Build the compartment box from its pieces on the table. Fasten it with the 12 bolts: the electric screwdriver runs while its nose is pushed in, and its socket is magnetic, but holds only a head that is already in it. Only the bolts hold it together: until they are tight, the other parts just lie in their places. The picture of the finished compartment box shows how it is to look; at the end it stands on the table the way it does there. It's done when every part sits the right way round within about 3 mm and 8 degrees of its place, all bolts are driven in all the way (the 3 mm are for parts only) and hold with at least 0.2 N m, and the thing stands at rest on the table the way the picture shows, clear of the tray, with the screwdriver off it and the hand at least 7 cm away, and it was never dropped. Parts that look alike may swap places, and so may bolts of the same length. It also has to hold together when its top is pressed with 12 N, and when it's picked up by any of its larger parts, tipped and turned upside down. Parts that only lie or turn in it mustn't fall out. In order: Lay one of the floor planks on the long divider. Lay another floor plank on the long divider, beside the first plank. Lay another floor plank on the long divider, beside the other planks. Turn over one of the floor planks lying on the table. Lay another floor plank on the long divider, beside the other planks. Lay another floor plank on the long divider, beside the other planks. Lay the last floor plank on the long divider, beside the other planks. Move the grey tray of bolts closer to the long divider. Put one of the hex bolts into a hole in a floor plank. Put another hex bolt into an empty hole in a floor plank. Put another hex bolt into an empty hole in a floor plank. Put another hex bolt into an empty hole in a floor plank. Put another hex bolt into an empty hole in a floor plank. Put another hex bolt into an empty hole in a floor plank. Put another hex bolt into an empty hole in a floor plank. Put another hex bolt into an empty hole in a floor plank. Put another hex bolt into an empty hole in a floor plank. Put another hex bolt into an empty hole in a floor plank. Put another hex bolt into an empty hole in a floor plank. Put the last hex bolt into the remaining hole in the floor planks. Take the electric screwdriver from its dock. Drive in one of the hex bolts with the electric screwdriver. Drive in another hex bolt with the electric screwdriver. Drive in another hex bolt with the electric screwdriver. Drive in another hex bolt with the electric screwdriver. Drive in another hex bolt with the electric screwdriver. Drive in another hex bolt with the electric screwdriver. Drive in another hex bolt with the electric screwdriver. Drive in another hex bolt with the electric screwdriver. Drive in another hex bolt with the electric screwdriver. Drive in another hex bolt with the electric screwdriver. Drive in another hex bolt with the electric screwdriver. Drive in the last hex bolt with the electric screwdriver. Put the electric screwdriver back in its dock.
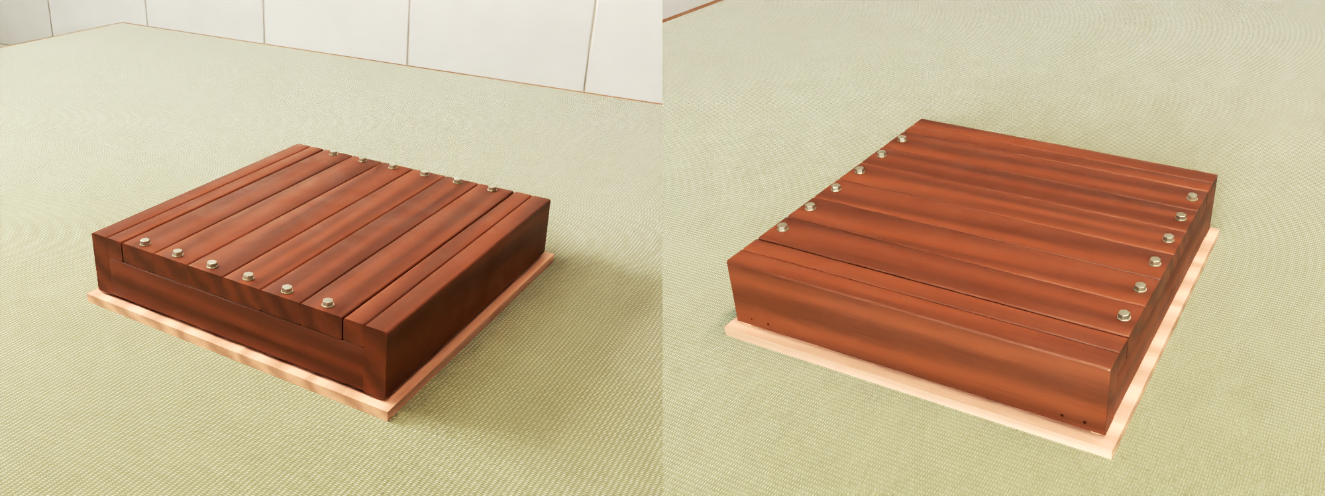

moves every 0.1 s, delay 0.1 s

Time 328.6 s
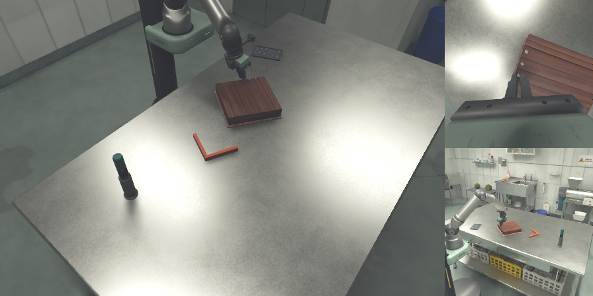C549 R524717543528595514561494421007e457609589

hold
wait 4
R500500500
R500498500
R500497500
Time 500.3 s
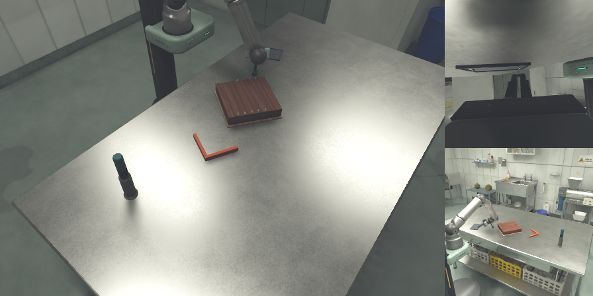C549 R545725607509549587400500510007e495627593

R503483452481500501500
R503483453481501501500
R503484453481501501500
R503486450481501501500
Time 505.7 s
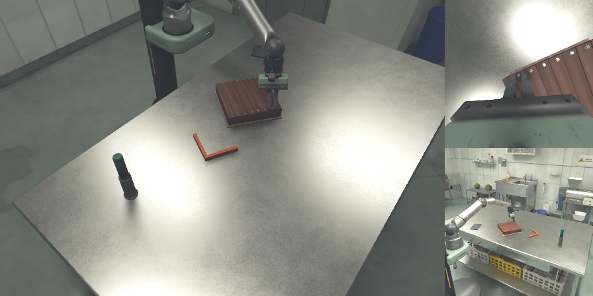C549 R551720498505595469401508509012e503639590

R503485516497490504500
R506491532495480510500
R509498544493472515500
R510500550492468517500
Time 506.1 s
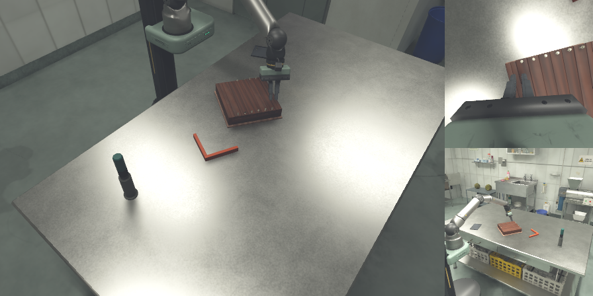C549 R554716510501593463402494481012e505628601

R510500551492467518500
R510500552493468520500
R510500551493469521500
R509500551494470522500
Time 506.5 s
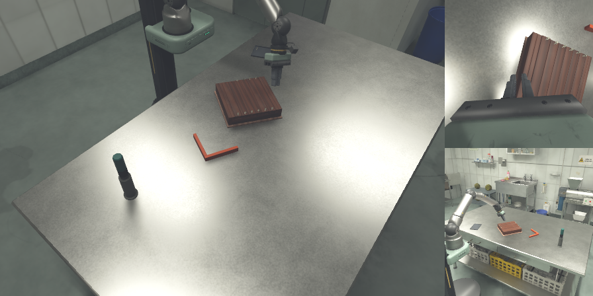C549 R558716530497589454424467443012e508620615

R509500551494470523500
R509500551495471523500
R509501552496472524500
R509502552496472526500
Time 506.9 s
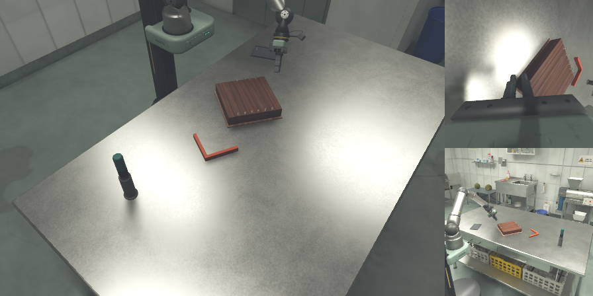C549 R562716553491582443472443422012e512616633

R509503552496472527500
R510506550497473527500
R510508550498475528500
R510510550498476529500e511512528
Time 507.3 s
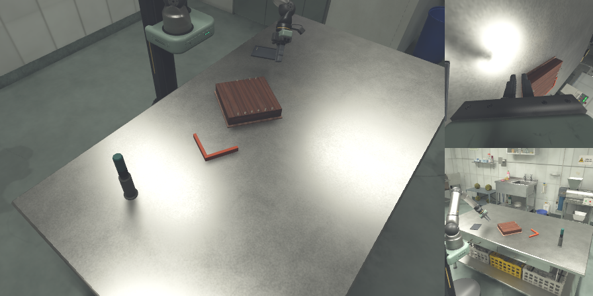C549 R566718576485574434531440426012e515616647

R509511550498476529500
R509511550499477530500
R508510549499478530500
R509510548500479530500
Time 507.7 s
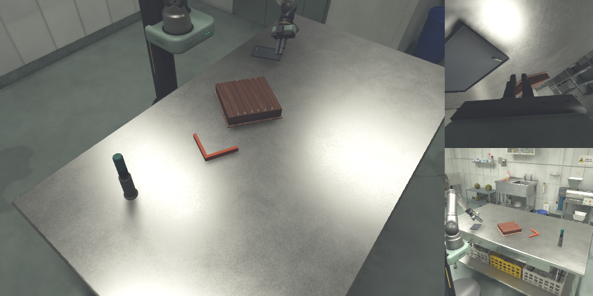C549 R570723598479564426577464447012e519621659

R509510543500482528500
R507508533500487522500
R504505522500492514500
R502502509500496506500
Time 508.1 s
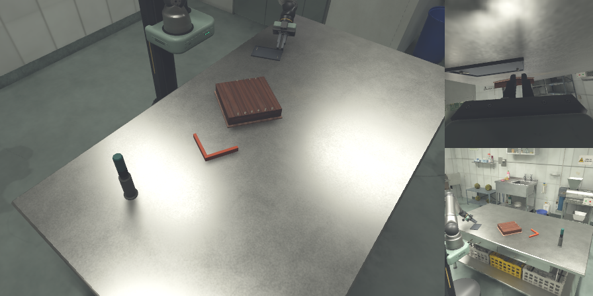C549 R573726615476555420595497469012e524629666

hold
R500500500
hold
hold
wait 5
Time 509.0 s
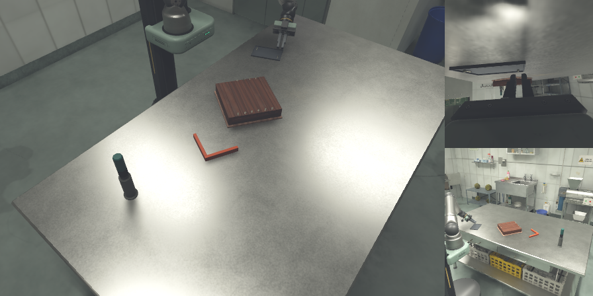C549 R574727616476554420596499471012e524631668

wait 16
R499500499
R497501492497497501500
R494502484493492502500
R493503481490490502500
R493503481489491502500
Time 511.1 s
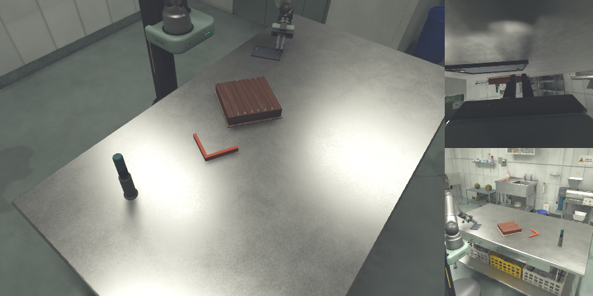C549 R572727612481548414598500478012e524631669

R495505486492494502500
R498508494497497501500
R498506499
R497503500
